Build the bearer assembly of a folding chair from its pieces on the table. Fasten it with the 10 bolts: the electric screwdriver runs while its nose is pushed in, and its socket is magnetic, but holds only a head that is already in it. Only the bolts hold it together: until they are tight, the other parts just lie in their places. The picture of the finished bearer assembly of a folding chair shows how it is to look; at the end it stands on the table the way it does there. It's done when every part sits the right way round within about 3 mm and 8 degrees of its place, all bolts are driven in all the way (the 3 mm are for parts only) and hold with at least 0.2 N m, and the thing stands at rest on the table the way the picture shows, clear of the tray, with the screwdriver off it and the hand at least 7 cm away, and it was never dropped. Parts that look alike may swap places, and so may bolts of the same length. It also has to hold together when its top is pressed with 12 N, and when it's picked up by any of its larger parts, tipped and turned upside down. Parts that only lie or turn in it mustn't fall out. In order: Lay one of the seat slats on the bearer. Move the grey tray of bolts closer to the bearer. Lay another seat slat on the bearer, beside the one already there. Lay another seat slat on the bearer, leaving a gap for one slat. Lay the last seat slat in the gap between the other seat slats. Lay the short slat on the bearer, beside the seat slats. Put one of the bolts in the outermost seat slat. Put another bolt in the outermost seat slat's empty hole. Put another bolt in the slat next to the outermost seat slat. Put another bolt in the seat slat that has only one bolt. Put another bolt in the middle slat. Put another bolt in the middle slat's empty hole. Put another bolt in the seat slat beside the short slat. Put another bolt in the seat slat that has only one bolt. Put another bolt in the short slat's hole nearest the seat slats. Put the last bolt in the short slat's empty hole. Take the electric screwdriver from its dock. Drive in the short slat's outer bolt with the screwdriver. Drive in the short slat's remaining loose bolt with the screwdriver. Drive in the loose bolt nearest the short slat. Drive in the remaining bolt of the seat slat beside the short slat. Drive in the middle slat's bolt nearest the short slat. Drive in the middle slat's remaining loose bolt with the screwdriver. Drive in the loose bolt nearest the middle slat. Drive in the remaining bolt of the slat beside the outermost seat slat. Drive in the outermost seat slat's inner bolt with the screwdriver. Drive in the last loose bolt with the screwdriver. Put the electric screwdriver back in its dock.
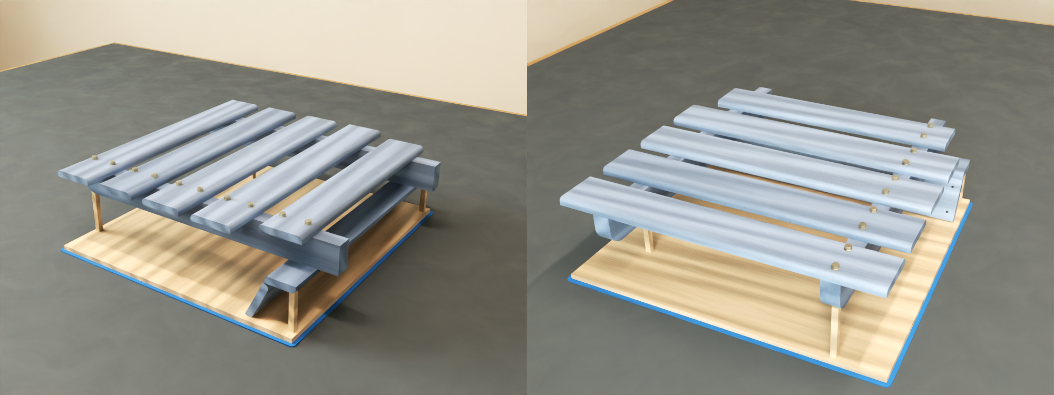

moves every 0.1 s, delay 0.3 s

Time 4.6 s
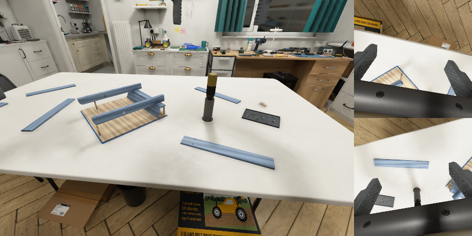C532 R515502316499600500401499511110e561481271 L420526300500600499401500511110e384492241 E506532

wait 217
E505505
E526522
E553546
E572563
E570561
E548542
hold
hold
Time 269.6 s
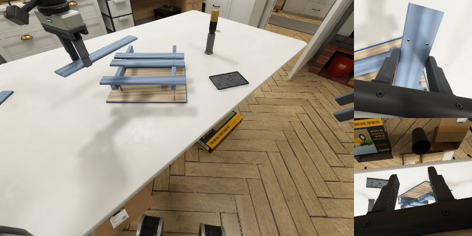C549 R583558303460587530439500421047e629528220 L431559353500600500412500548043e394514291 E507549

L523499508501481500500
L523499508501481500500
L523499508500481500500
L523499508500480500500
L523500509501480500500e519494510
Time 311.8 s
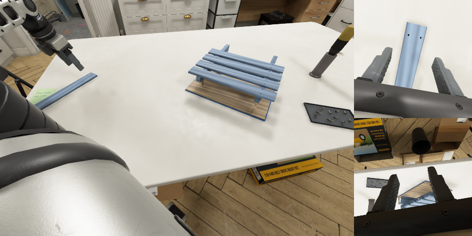C549 R610556247482587547406500465047e605528153 L397583389514597521585499448066e394532305 E539549

hold
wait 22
L500504500500500500496
L500513500
L499522499500500500494
L498530498
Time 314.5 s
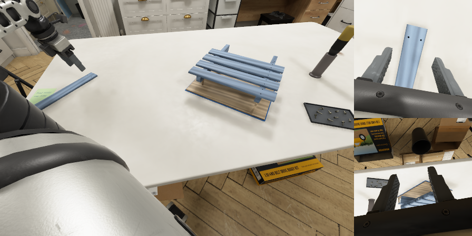C549 R610556247482587547406500465047e605528153 L398584389514597522585500448066e394532305 E539549

L498530498
L500522499
L500513499
hold
L500501500
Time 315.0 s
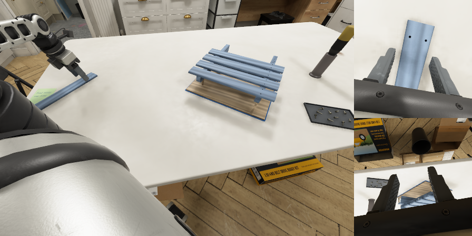C549 R610556247482587547406500465047e605528153 L397597389513597521585500448056e394532305 E539549

hold
L500500500500500500474
L500500500
hold
hold
hold
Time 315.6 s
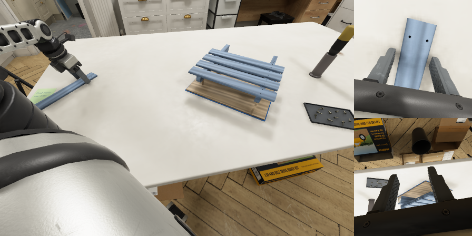C549 R610556247482587547406500465047e605528153 L397599389513597522585500448048e395532306 E539549

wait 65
L500492500500502500500
L500480500500505500500
L501466500500509500500
L502456501500514500500
L501454500500517500500
L501457499499519500500
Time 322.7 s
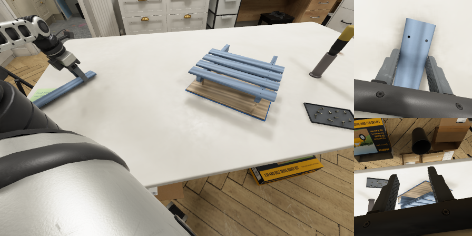C549 R610556247482587547406500465047e605528153 L397595389514597521584500445043e394532305 E539549

L501460499499519500500
L502461498500519500500
L502468498500516500500
L501477498500512500500
L501487499500507500500
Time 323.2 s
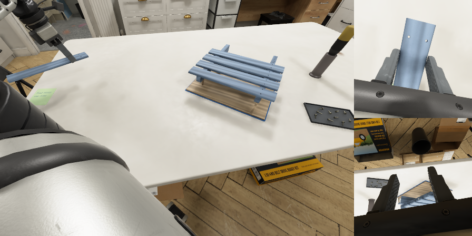C549 R610556247482587547406500465047e605528153 L398572388520597516563500422043e397530309 E539549

hold
hold
hold
hold
hold
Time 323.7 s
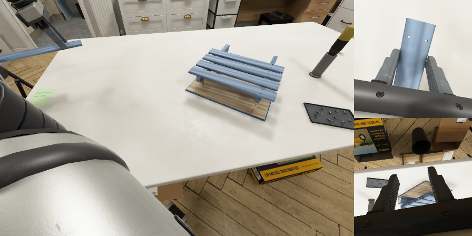C549 R610556247482587547406500465047e605528153 L398562388523596512547500412043e400529313 E539549

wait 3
R501500498 L502500502 B500500494
R502500493500502500500 L509500506500502501500 B500500483
R503500486500504500500 L520499511499504501500 B500500470
R504500481500505500500 L528499514499505501500 B500500458
R504500479500505500500 L532500516500505500500 B500500448
R503500479500505500500 L531500515501505500500 B500500439
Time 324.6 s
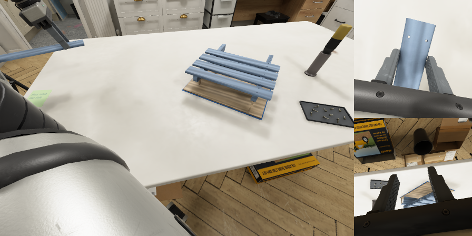C549 R610556244484587547405500468047e603529151 L402562390523597511545500411043e402528315 E539549

R503500481500504500500 L528500513501504500500 B500500431
R502500483500504500500 L524499511500504500500 B500500426
R502501486500503500500 L519499508500503500500 B500500423
R501500491500502500500 L514499505500502500500 B500500422
R500500495 L508500503 B500500422
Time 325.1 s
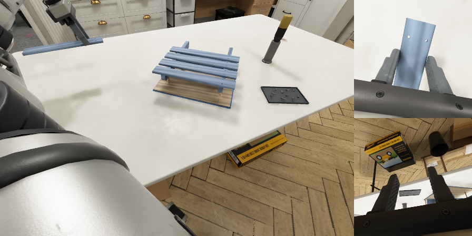C549 R612556233488587549403500476047e596534143 L418562397524597509537500407043e409527322 E539549

B500500425
R500500502 L496500499 B500500430
R499500506500499500500 L490500496500499500500 B500500437
R499500510500498500500 L484500493500498500500 B500500446
R498500514500496500500 L479500491500497500500 B500500456
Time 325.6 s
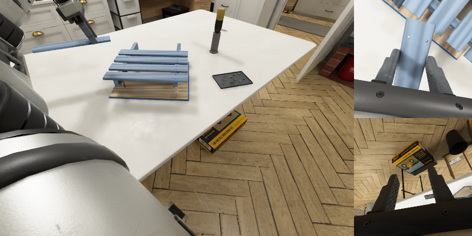C549 R612556231489586549402500478047e595535141 L421562399524597509536500407043e411527324 E539549

R498500518500496500500 L475500489500496500500 B500500467
R497500520499495500500 L471500487500495500500 B500500479
R496500521499495500500 L468500484500494500500 B500500491
R496500522500495500500 L469500484500495500500 B504500498
R497500518500496500500 L475500486500496500500 B512500501
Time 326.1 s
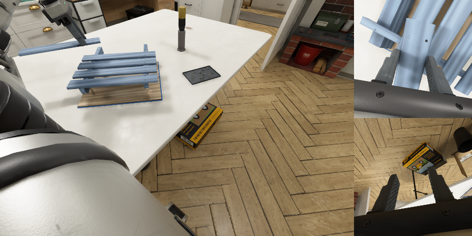C549 R611556238486586548404500473047e599532146 L411562394523597510540500409043e406528320 E539549

R498501512500497500500 L485500492500497500500 B521500500
R499501506 L494500497 B530500500
L498500499 B538500499
R501500501 L499500500 B545500500
B552500500
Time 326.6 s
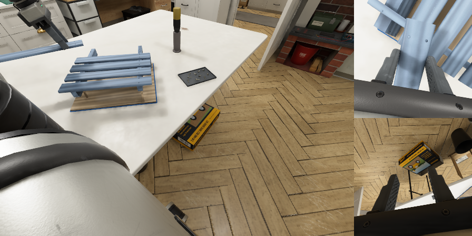C549 R610556247483587547406500466047e605528153 L399562388523597512547500412043e400529313 E539549

B558500500
B563500499
L501500500 B566500499
B569500500
B571500500
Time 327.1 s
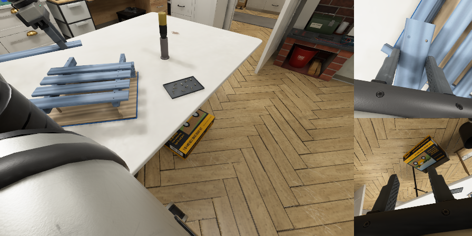C549 R610556247483587547406500466047e603528151 L398562388523597512547500412043e398529310 E539549

B572500500
B572500500
B570500500
B568500499
B564500499
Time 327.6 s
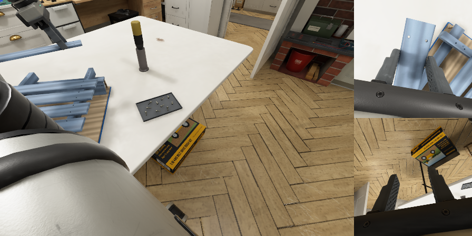C549 R610556247483587547406500466047e602528150 L398562388523597512547500412043e397529310 E539549

B560500500
B554500500
B547500500
B540500500
B533500500
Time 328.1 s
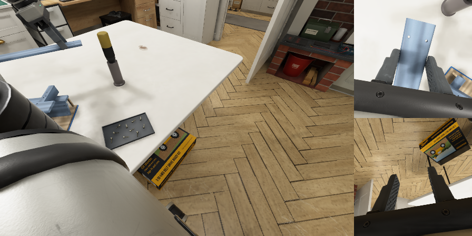C549 R610556247482587546406499466047e605528153 L398562388523597512547500412043e400529313 E539549

B525500500
B516500500
B508500500
R499500500 L498500499 B502500504
R498500505500499500500 L493500496500499500500 B499500514
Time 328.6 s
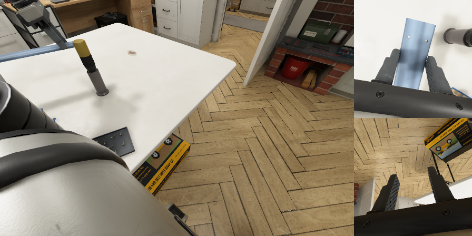C549 R610556247482587546406499465047e604528152 L398562388523597512547500412043e399529312 E539549

R497500512500497500500 L483500490500497500500 B499500527
R495500518500495500500 L474500484500495500500 B500500539
R494500520500495500500 L471500482500495500500 B501500549
R494499520500495500500 L472500482500495500500e491505487 B501500558
R495499518501495500500e508492516 L475500482500495500500 B501500566
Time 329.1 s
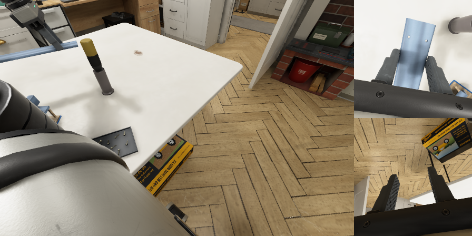C549 R609556251480587546408499462047e607526157 L392562384522597513551500414043e397529310 E539549

R495500516501496500500 L478500484500496500500e493504489 B500500572
R496500513500497500500e505492512 L481500486500497500500 B500500576
R496501511500498500500 L486501490500497500500e497505495 B500500578
R497498508501498499500 L491499493 B500500579
R499501503 L495500495 B500500578
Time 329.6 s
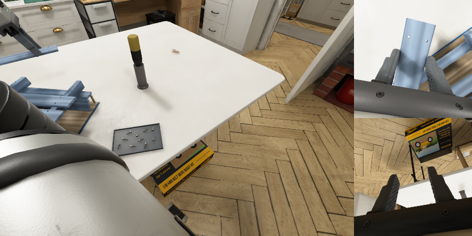C549 R606557260476587544411499455047e612524166 L379562375521597515557500418043e393530303 E539549

R500499500500500500500 L499499499 B500500575
R501500497500501500500 L504500504 B500500569
R503500493500502500500 L510500508499502501500 B500500561
R504500489500503500500 L515500511499503501500 B500500553
R505500486500504500500 L519500513500503500500 B500500543
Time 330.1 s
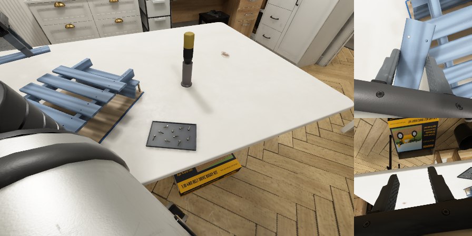C549 R605556262476587544412500453047e611523165 L377561374521597515559500419043e394530304 E539549

R505500484500504500500 L523500516500504500500 B500500532
R506500481500504500500 L526499518500505500500 B500500520
R507501479500505500500 L529499519500505500500 B500500509
R506500479500505500500 L529500518500505500500
R504500483500504500500 L524500514500504500500
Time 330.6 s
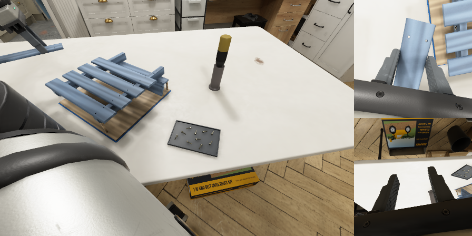C549 R608556255479587545409500459047e609525161 L386561380522597513554500416043e396530307 E539549

R502500490500503500500 L515500509500503500500
R501500495 L507500504
hold
R500500499
L500499500
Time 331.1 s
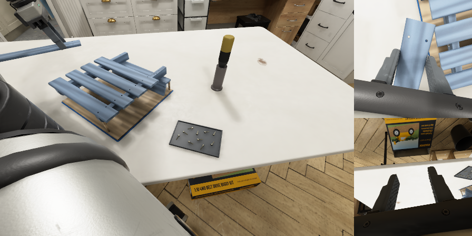C549 R610556247483587547406500465047e605528154 L398561388523597512547500412043e400529313 E539549

hold
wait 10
L503500499500501500500
L512501497500505500500
L524502495500510500500
L536503493500515500500
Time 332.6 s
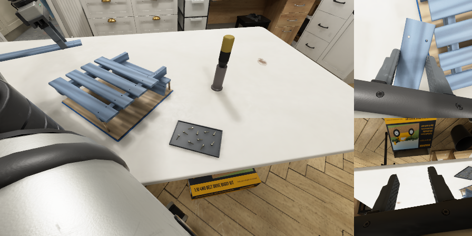C549 R610556247483587547406500465047e605528153 L398561388523597512547500412043e400529313 E539549

L543504492500518500500
L547505492499519500500
L548505492499519499500
L548506492500519499500
L546506493500520500500
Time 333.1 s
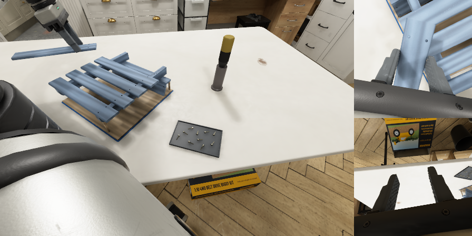C549 R610556247483587547406500465047e605528153 L415563384525597506525500403043e398529311 E539549

L546506493500520500500
L547506493500519500500
L547505493500519500500
L548504493500519500500
L549504493500520500500
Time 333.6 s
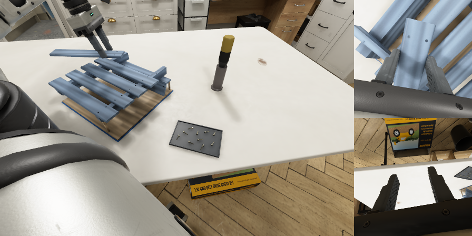C549 R610556247483587547406500465047e605528153 L440566380525597497489500401043e401529315 E539549

L549504493500519499500
L547506493500519499500
L540510494500517500500e521499515
Re500500500 L525515496500511500500
L510516498500505500500e505501503
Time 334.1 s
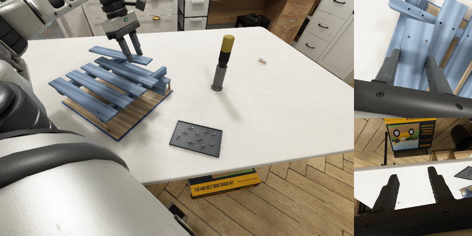C549 R610556247483587547406500465047e605528153 L468569376523597487452500412043e413530326 E539549

Re500503500 L502511499
Le500498500
Re500503501
Le499497500
hold
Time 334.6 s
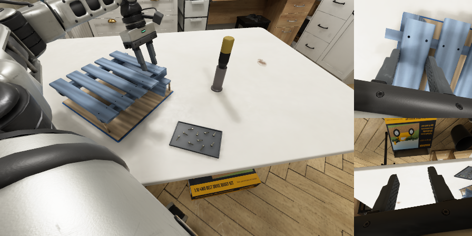C549 R610557247482587547406500465047e605528153 L475576375521597485443499418043e417532328 E539549

L500499501
hold
hold
hold
hold
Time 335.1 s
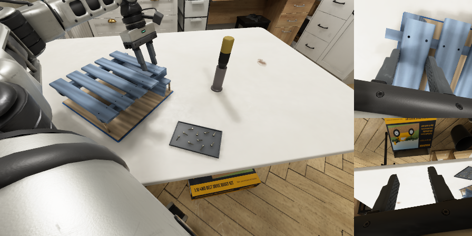C549 R610557247482587547406500465047e605528153 L475576375521597485443500418043e417531328 E539549

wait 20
L499504500
L499508501
L499509501
L500506501
L500503500500499500500
hold
L500501500500500500500
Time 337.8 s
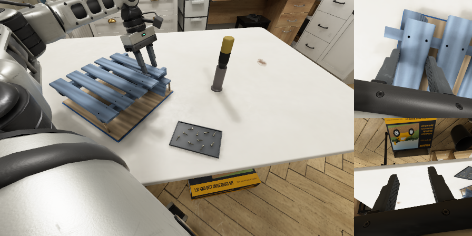C549 R610557247483587547406500465047e605528153 L475578375521597485443500418043e417532328 E539549

L500501500500502500500
L500501500500501500500
L500501500500500500500
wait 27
L500501500500500500515
L500501500500500500504
L500499500
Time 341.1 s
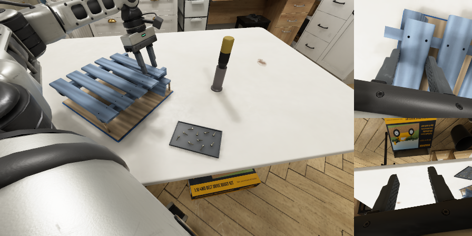C549 R610557247482587547406500465047e605528153 L475579375521597485443500418043e417532328 E539549

L499494500
L500487500
L500479500
L501476500
L500480500
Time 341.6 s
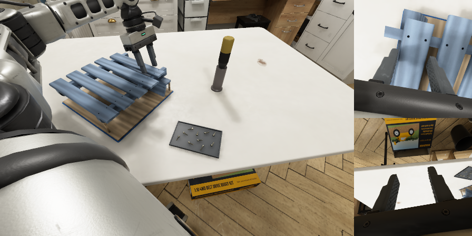C549 R610557247483587547406500465047e605528153 L475576375521597485443500418047e417531328 E539549

L500487500
L500493500
hold
hold
hold
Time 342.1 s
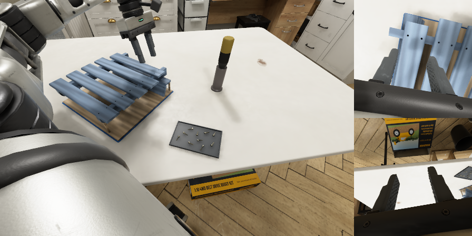C549 R610557247483587547406500465047e605528153 L475568375521597485443500418047e418530329 E539549

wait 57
L499500500 B500500503
R499500504500499500500 L495500499500499500500 B500500513
R497500512500497500500 L485500498500497500500 B500500527
R495500520500495500500 L474501497500495500500 B500500542
R493500524500494500500 L467501495500494500500 B500500555
R492500524500494500500 L468500494500494500500 B500500565
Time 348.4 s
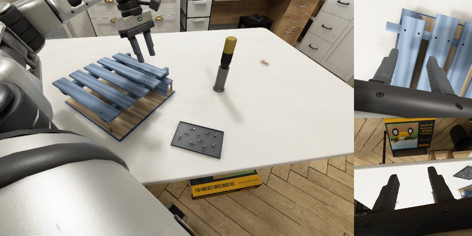C549 R609557249482587547407500464047e606527155 L472567375521597486444500417047e416530328 E539549

R493500521500495500500 L472500494499495500500 B500500571
R495500516500496500500 L480500495499496500500 B500500573
R497500509 L488500497500497500500 B500500572
B500500567
R501500496 L504500501500501500500 B500500559
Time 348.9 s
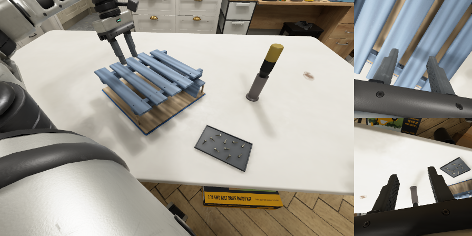C549 R606557259477587544411499455047e609524161 L458568372522597487452499412047e410530323 E539549

R504500490500503500500 L514500503500503500500 B500500548
R506500484500504500500 L521500505500504500500 B500500535
R507500479501505500500 L528499505500505500500 B500500520
R507500475501506500500 L533499506500506500500
R507500476500506500500 L532500505500506500500
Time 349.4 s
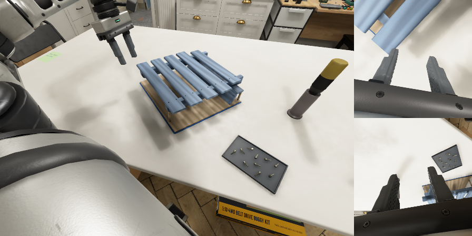C549 R607557258478587544410499456047e610524163 L460568373522597487452500413047e408530321 E539549

R505500482499505500500 L524500504500505500500
R502500490 L513500502
R501500496500501500500 L505500501
R500500498 L502500500
hold
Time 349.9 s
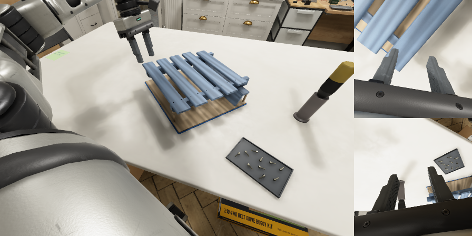C549 R610557247482587547406500465047e605528154 L474568375521597485443499418047e417530328 E539549

R500500500
hold
hold
L500500500
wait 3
E494500
E474500
E443500
E416500
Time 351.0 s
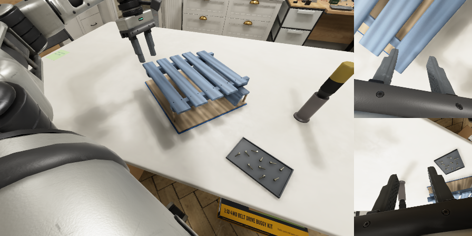C549 R610557247482587547406500465047e605528153 L475568375521597485444500417047e418530329 E539549

E404500
E415499
E444499
hold
hold
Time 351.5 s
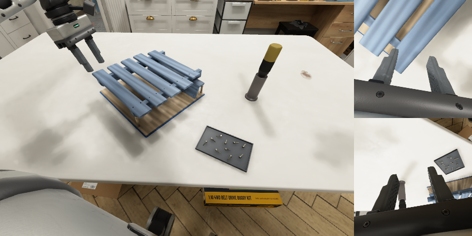C549 R597557283468587538423500436047e624528193 L427568358525597493475500403047e389530296 E519549

hold
hold
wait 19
R497500500500498499505 L501496500500502500500
R493501500499495498500 L503488499500505501500
R487503501497490497500 L507485498500509502500
